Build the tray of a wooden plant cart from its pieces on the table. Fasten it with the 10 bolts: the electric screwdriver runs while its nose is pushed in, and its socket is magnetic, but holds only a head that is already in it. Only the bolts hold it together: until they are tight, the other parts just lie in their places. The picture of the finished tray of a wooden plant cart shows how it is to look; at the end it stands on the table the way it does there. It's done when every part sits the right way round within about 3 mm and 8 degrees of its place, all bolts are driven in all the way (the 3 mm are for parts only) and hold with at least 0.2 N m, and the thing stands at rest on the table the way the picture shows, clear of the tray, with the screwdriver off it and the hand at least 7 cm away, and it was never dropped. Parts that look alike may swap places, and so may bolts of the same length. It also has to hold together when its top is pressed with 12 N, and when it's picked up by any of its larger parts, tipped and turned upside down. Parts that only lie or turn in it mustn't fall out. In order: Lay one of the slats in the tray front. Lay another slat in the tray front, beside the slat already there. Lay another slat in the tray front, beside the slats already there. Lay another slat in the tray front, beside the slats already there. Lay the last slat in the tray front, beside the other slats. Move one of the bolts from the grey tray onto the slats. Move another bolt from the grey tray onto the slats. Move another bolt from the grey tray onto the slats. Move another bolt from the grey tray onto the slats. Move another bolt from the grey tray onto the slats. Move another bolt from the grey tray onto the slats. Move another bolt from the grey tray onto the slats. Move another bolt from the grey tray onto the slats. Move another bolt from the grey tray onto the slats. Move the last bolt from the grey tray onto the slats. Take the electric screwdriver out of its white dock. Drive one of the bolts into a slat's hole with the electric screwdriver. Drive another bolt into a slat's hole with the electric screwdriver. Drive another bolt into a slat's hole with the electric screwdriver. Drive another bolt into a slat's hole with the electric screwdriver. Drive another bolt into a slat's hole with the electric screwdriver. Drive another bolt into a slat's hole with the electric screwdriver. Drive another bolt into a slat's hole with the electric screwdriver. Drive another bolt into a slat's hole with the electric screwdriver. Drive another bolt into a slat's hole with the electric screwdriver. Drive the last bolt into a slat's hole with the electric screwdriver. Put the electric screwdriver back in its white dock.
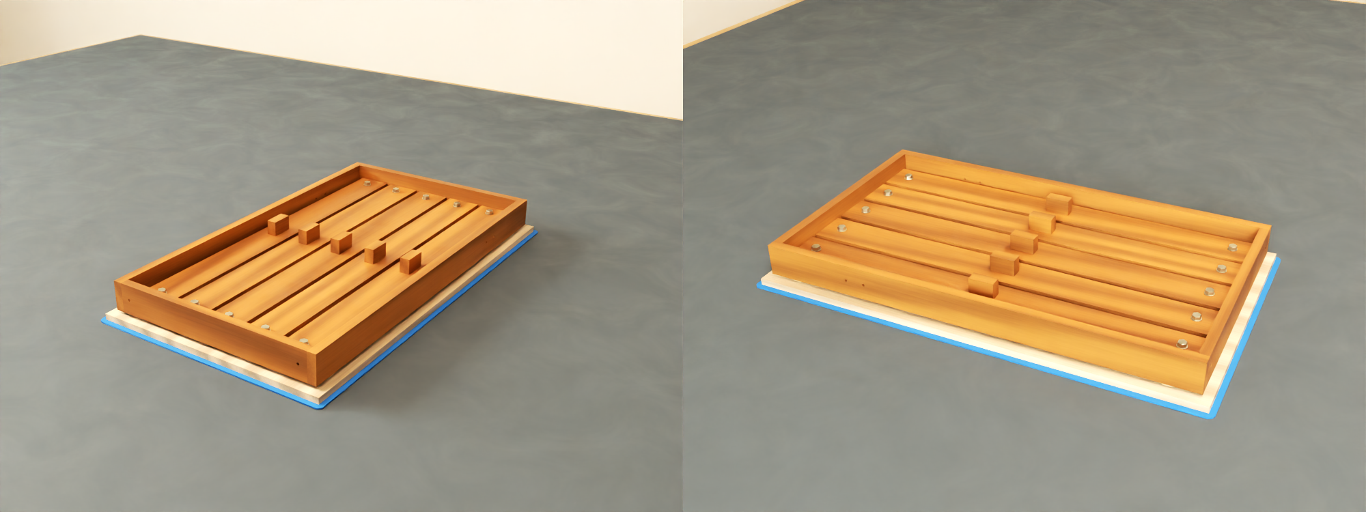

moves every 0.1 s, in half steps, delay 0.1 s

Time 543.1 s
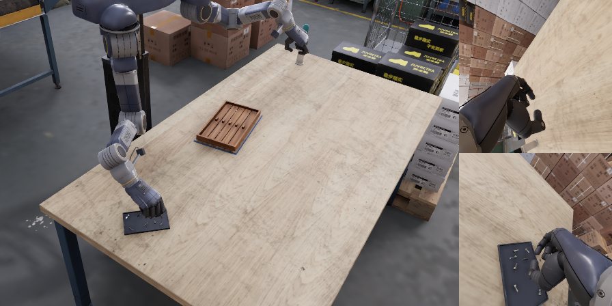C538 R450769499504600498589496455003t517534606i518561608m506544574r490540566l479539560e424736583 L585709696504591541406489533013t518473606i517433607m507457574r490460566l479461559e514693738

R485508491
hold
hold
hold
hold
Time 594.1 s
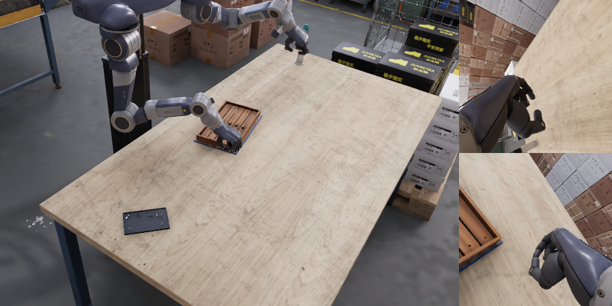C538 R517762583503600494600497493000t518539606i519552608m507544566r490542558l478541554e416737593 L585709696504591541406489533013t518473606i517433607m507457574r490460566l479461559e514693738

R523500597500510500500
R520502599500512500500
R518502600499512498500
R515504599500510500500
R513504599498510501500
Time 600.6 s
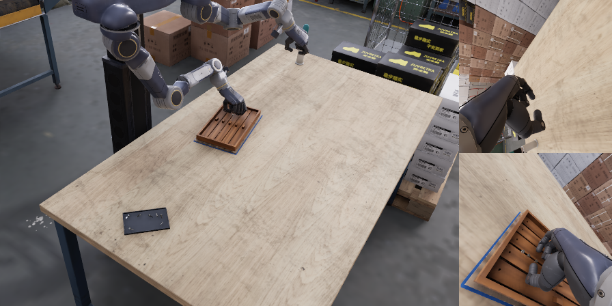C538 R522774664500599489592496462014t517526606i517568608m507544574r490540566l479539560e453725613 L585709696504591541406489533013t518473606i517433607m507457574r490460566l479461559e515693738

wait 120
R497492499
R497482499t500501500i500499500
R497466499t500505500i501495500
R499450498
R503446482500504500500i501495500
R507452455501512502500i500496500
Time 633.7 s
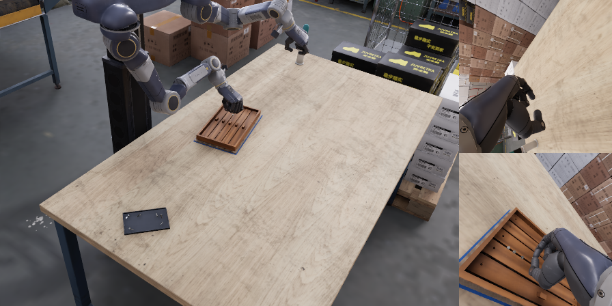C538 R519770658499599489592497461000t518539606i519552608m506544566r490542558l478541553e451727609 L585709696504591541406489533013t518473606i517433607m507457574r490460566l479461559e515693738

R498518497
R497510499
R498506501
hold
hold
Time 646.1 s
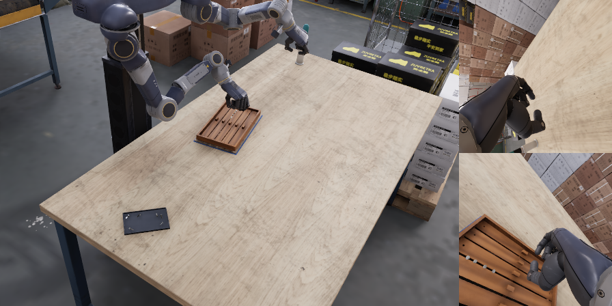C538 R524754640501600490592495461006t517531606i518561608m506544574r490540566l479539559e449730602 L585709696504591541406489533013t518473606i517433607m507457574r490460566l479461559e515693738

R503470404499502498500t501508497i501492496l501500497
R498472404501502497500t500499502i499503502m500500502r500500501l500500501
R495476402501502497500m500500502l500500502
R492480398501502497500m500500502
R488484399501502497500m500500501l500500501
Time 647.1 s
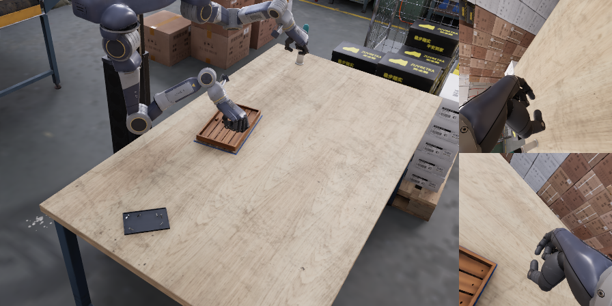C538 R520744586504600491590492457003t518533607i518560608m506544574r490540566l479539559e429736590 L585709696504591541406489533013t518473606i517433607m507457574r490460566l479461559e514693738

R466500401501502497500
R461502404499502498500
R459506405499502498500
R457508406501502497500
R453508407501502497500
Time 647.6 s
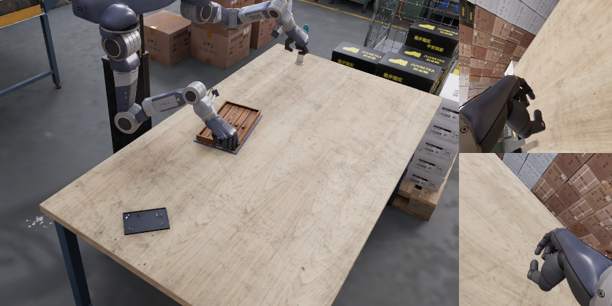C538 R510745559506599492589491456004t518533607i518560608m506544574r490540566l479539559e420737592 L585709696504591541406489533013t518473606i517433607m507457574r490460566l479461559e514693738

R449512409501504497500
R446516411
R444520412501502497500
R443524413
R440528417499502498500
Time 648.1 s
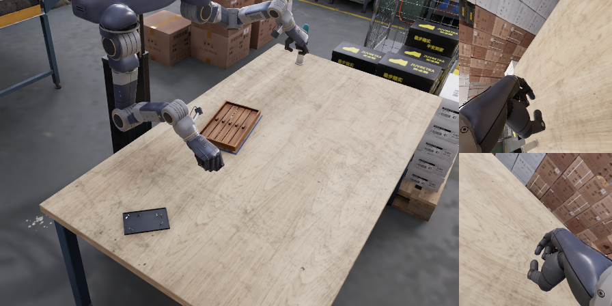C538 R496749535508599493588489454004t518533607i518560608m506544574r490540566l479539559e418737594 L585709696504591541406489533013t518473606i517433607m507457574r490460566l479461559e514693738

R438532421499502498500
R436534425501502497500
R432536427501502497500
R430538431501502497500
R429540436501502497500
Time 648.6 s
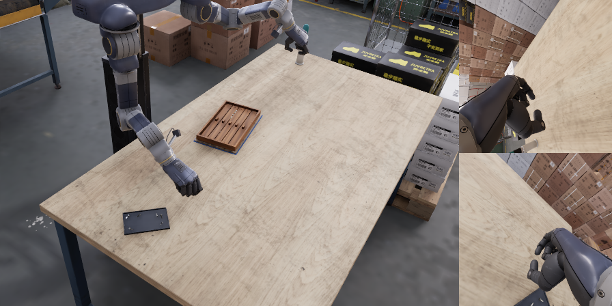C538 R479759513510599493587488452004t518533607i518560608m506544574r490540566l479539559e420737593 L585709696504591541406489533013t518473606i517433607m507457574r490460566l479461559e514693738

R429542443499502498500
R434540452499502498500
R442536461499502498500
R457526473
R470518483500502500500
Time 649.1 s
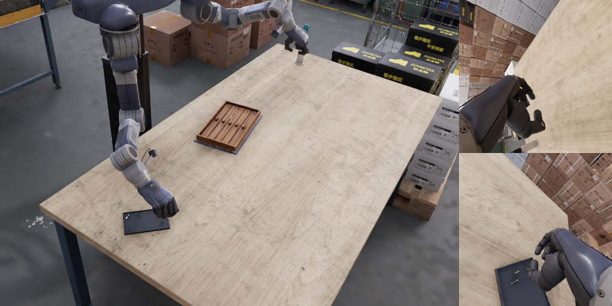C538 R462769500512599493586486451004t518533607i518560608m506544574r490540566l479539559e423737588 L585709696504591541406489533013t518473606i517433607m507457574r490460566l479461559e514693738

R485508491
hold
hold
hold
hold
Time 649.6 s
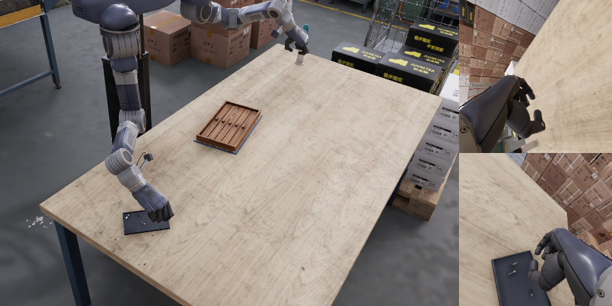C538 R459771498512599493586486450004t518533607i518560608m506544574r490540566l479539559e424736587 L585709696504591541406489533013t518473606i517433607m507457574r490460566l479461559e514693738

hold
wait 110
R496500500500504500500
R490500499500510500500
R483498499501516502500
R478500499502522503500
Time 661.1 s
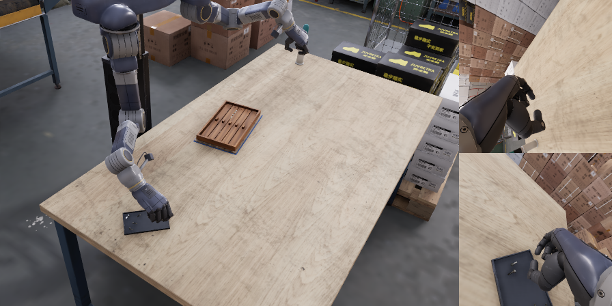C538 R459771498511599492584486447004t518533607i518560608m506544574r490540566l479539559e423736588 L585709696504591541406489533013t518473606i517433607m507457574r490460566l479461559e514693738

R474500500502528503500
R468500499502532503500
R464500499504534502500
R462500500504534502500
R461500499504534502500
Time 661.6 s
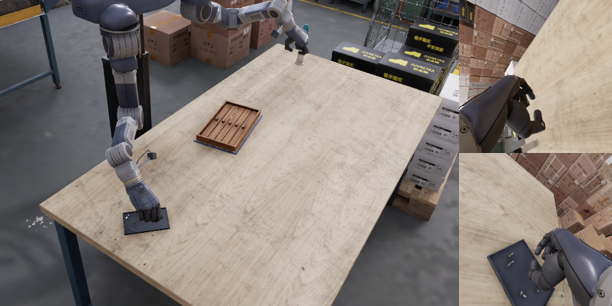C538 R451771498507600493567490426004t518533607i518560608m506544574r490540566l479539559e420737594 L585709696504591541406489533013t518473606i517433607m507457574r490460566l479461559e514693738

R463498497502536503500
R466500498504534502500
R466500498504532502500
R468500499504530502500
R476498499503526501500
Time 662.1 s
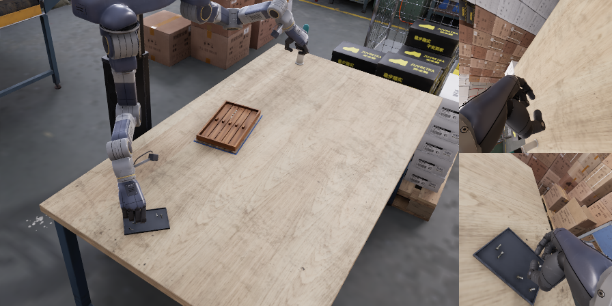C538 R441771498502600495540494409004t518533607i518560608m506544574r490540566l479539559e418737598 L585709696504591541406489533013t518473606i517433607m507457574r490460566l479461559e514693738

R483500499503520501500
R487500499501514502500
R493500500
R496500500500502500500
hold
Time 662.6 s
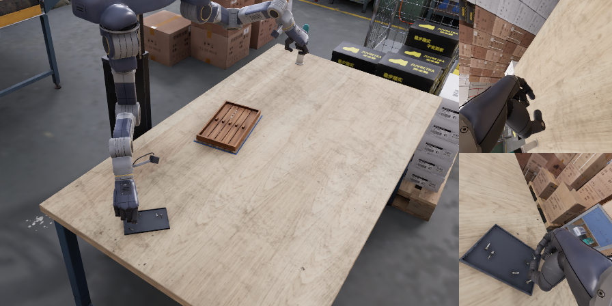C538 R437771497501600496524496403004t518533607i518560608m506544574r490540566l479539559e417737599 L585709696504591541406489533013t518473606i517433607m507457574r490460566l479461559e514693738

hold
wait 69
R498506501500504500500
R499514503500508500500
R498520504500512500500
R498526504500516500500
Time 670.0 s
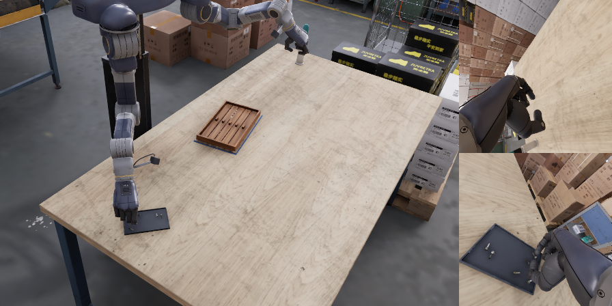C538 R437772498501600496521496402004t518533607i518560608m506544574r490540566l479539559e417737599 L585709696504591541406489533013t518473606i517433607m507457574r490460566l479461559e514693738

R499526503500512500500
R498522501
R498516501500502500500
R497512499
R498508501
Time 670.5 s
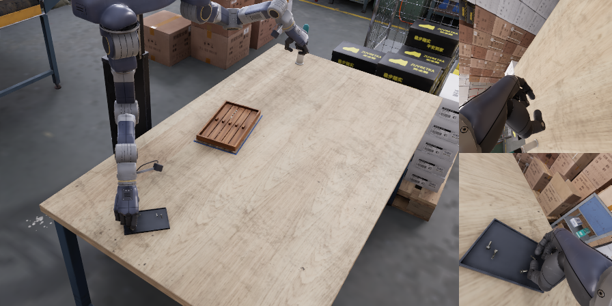C538 R437778498500600496513496401004t518533607i518560608m506544574r490540566l479539559e415737601 L585709696504591541406489533013t518473606i517433607m507457574r490460566l479461559e514693738

hold
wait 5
Rt499503500i500497500
Rt500504500i501495500
Ri500495500
Ri500495500
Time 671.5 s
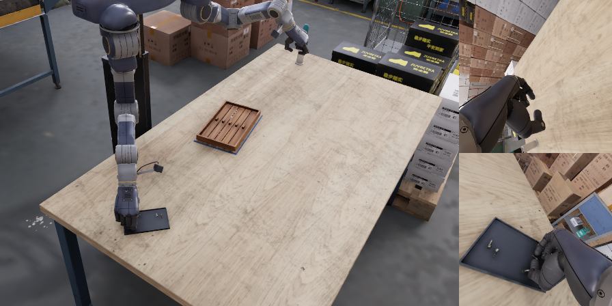C538 R437779498500600496513496401000t517536606i518558608m506544574r490540566l479539559e415736601 L585709696504591541406489533013t518473606i517433607m507457574r490460566l479461559e514693738

Rt500501500i500496500
Rt500501500i501496500
Rt500502500
Rt500503500i500498500
Rt500499500i499500500
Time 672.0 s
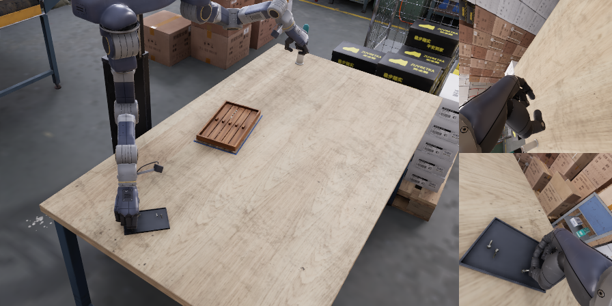C538 R437779498500600496513496401000t518538606i519552608m506543574r490540566l479539559e415736601 L585709696504591541406489533013t518473606i517433607m507457574r490460566l479461559e514693738

Rt500502499i500498499m500500499l500500499
Rt501503498i501497498m500500497r500500497l500500497
Ri501496498
Rm500500497
Rt500503499m500500497r500500497l500501498
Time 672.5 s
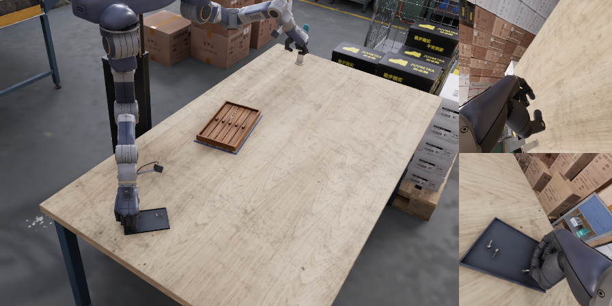C538 R437779498500600496513496401000t518539606i520552607m506544572r490540563l479539557e415736601 L585709696504591541406489533013t518473606i517433607m507457574r490460566l479461559e514693738

Rm500500497
R497498499m500500497l500501498
R497494499r499501498
R499488498
R499486498m500501498l500500499
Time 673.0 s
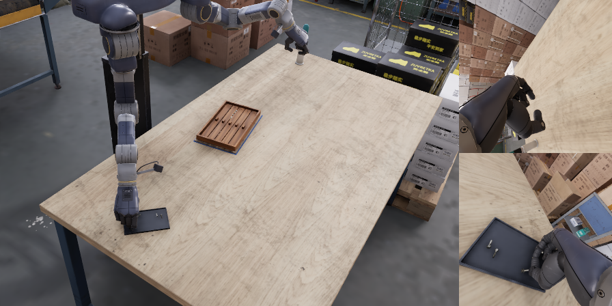C538 R437779498500600496513496401000t518539606i520552608m506544568r490541560l478540554e415736601 L585709696504591541406489533013t518473606i517433607m507457574r490460566l479461559e514693738

R497488499t501505498i501495497r500501498l500501498
R497488499m500500497
R498490501m500500497r500501498l500501498
R498492501r500501498
hold
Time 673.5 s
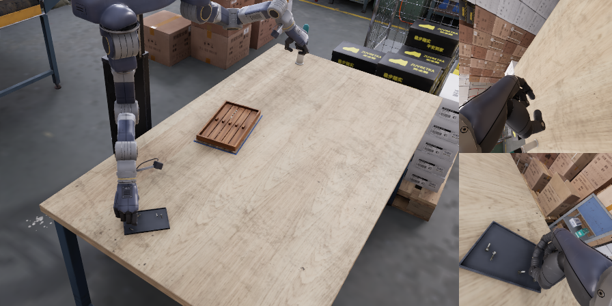C538 R437776498500600496513496401000t518539606i520552608m506544564r490542558l478542552e416737601 L585709696504591541406489533013t518473606i517433607m507457574r490460566l479461559e514693738

R499498498
hold
Rm500501500
hold
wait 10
R498494501t500504498
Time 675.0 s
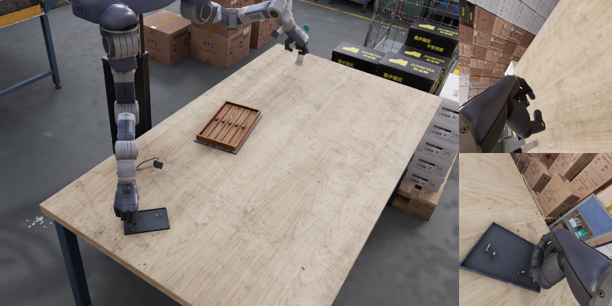C538 R437775498500600496513496401000t518539606i520552608m506545563r490543556l478542551e416737601 L585709696504591541406489533013t518473606i517433607m507457574r490460566l479461559e514693738

R498482501t500503498
R500472500i500496497
R504468500i500496498m500499501
R511472502500498500500t500503499r500500501
R523482507500496500500l501499501
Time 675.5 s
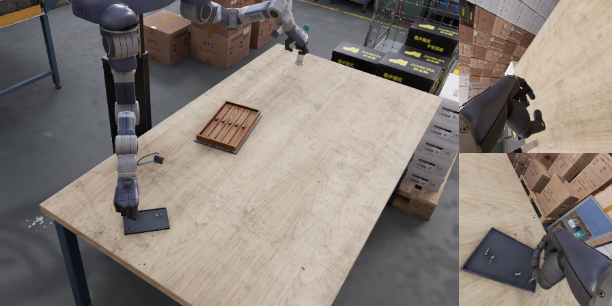C538 R438769498500600496513496401000t518539606i520552608m506545564r490543556l478542551e416737600 L585709696504591541406489533013t518473606i517433607m507457574r490460566l479461559e514693738

R535488511500494500500i500497498m500500501
R547492515501492502500
R558492517501490502500m500500501r500500501l500500501
R572492523500488500500m500500501
R580492532500488500500
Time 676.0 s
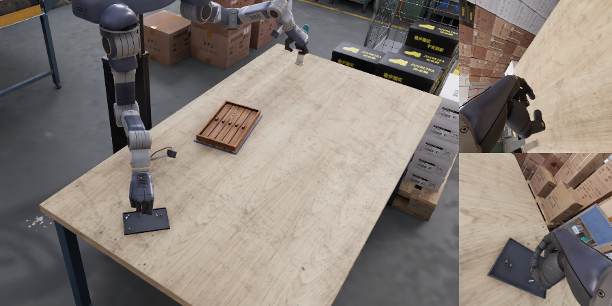C538 R451766502499600496520496402000t518539606i519552608m506544565r490543558l478541553e416737599 L585709696504591541406489533013t518473606i517433607m507457574r490460566l479461559e514693738

R584490539500486500500m500500501
R587490544500484500500r500499500
R588492549500484500500
R586492554500486500500
R581494560501486502500
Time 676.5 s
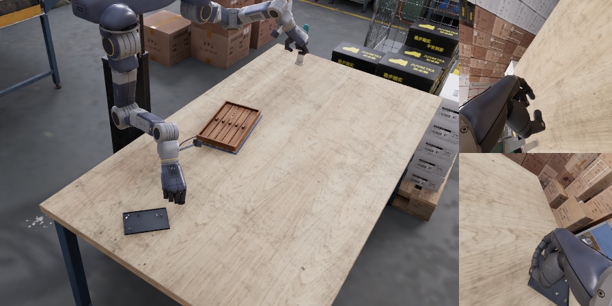C538 R475764514499600496534496406000t518539606i519552608m506544566r490542558l478541553e416737596 L585709696504591541406489533013t518473606i517433607m507457574r490460566l479461559e514693738

R576494563499484503500
R573494567500484500500
R571494571500484500500
R566496574500484500500
R561496575500484500500
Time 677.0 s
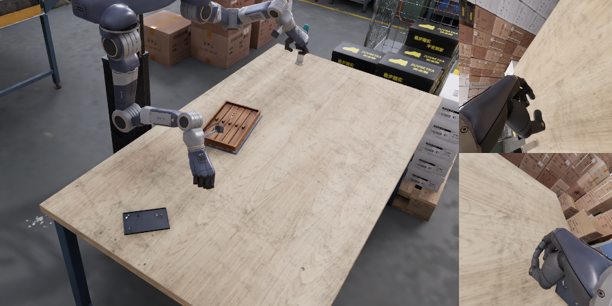C538 R496762532498600495547496412000t518539606i519552608m506544566r490542558l478541553e418737593 L585709696504591541406489533013t518473606i517433607m507457574r490460566l479461559e514693738

R561494577500484500500
R556496581500484500500
R551498584500484500500
R548498588501484502500
R545498590499484503500
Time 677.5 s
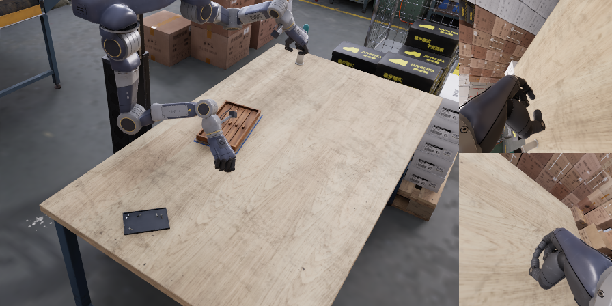C538 R512762555498600494560496420000t518539606i519552608m506544566r490542558l478541553e423737591 L585709696504591541406489533013t518473606i517433607m507457574r490460566l479461559e514693738

R539498591498484501500
R534500595500484500500t500502499
R528500596500486500500
R523500597500486500500
R520502599500484500500
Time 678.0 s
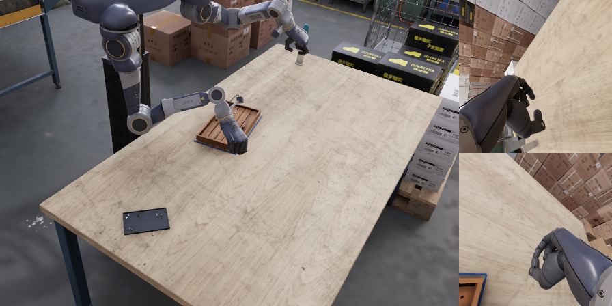C538 R523762581498600493571496429000t518539606i519552608m506544566r490542558l478541553e430736590 L585709696504591541406489533013t518473606i517433607m507457574r490460566l479461559e514693738

R515504599500484500500
R511504600500484500500
R505504598501484502500
R501504599501484502500
R497506599498484501500
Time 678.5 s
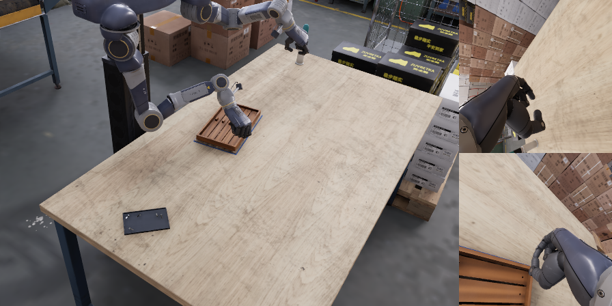C538 R527763608498600492581497441000t518539606i519552608m506544566r490542558l478541553e438734592 L585709696504591541406489533013t518473606i517433607m507457574r490460566l479461559e514693738

R490506601498484501500
R485506600500486500500
R480508596500486500500
R477508590500486500500
R476506582500486500500
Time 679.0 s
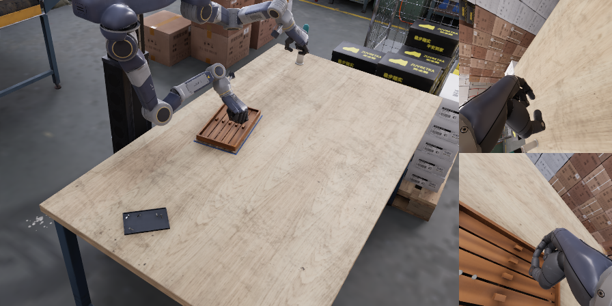C538 R524765635499599490588496453000t518539606i519552608m506544566r490542558l478541553e445732598 L585709696504591541406489533013t518473606i517433607m507457574r490460566l479461559e514693738

R475506568500488500500
R479506556500492500500
R481506545500494500500
R485508533500494500500
R488518519
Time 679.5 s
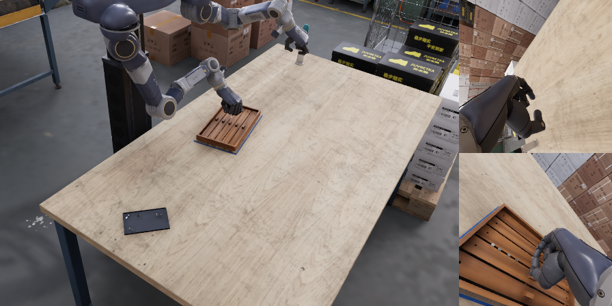C538 R518767652500599489592496461000t518539606i519552608m506544566r490542558l478541553e448730604 L585709696504591541406489533013t518473606i517433607m507457574r490460566l479461559e515693738

R494524509
R495526503i501496497
R497522499
R497514499
R499508498
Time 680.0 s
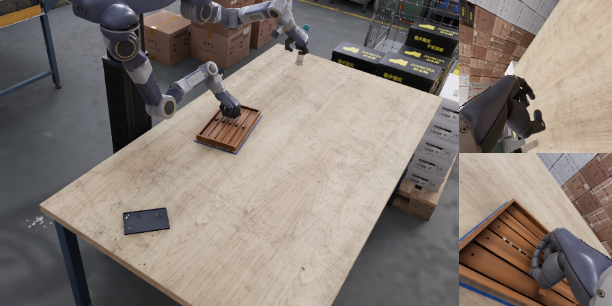C538 R517774654500599489592496462000t518539606i519552608m506544566r490542558l478541553e448730605 L585709696504591541406489533013t518473606i517433607m507457574r490460566l479461559e515693738

hold
hold
R497498499
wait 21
Rt500501500i500498499
Rt500499500i500501500
Rt500498500i500502500
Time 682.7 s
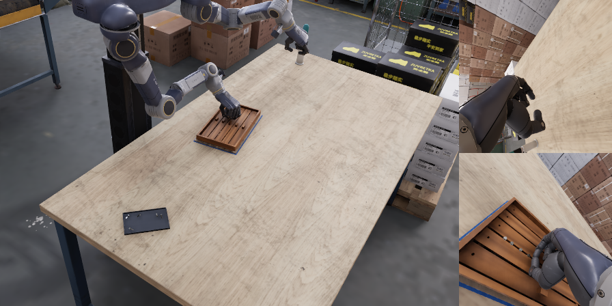C538 R517774654500599489592496462000t518539606i519552608m506544566r490542558l478541553e447730604 L585709696504591541406489533013t518473606i517433607m507457574r490460566l479461559e515693738

Rt500497500i500503500
Rt500493500i499508500m500500502r500500502l500499501
Rt499489500i498514500m500501503r500498503
Rm500500506r500498504l500500502
Rt500494500r500498503l500500502
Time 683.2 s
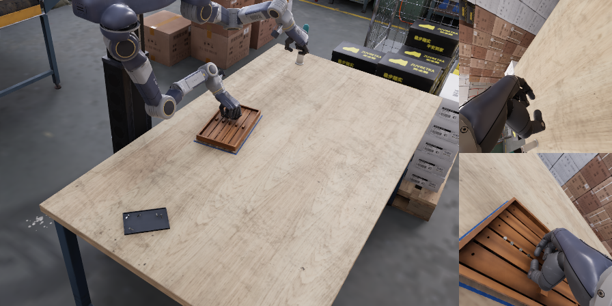C538 R517774654500599489592496462005t517532606i518560608m506544567r490541560l478540554e447730604 L585709696504591541406489533013t518473606i517433607m507457574r490460566l479461559e515693738

Rm500499505r500500502
Rr500500502l500500502
Rr500500502
Rr500500502l500500502
Rr500501502l501499503
hold
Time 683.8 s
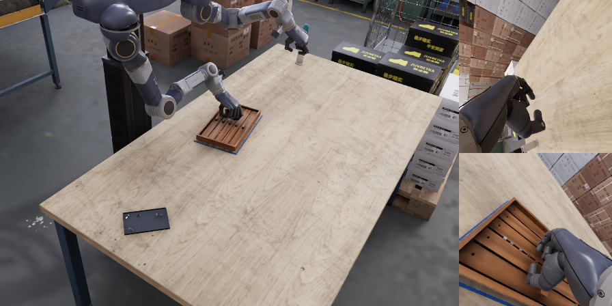C538 R517774654500599489592496462014t517526606i517567608m506544574r490540565l478540558e447730604 L585709696504591541406489533013t518473606i517433607m507457574r490460566l479461559e515693738

hold
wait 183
R497492499
R497482499
R499466498t500505500i501495500
R499450498
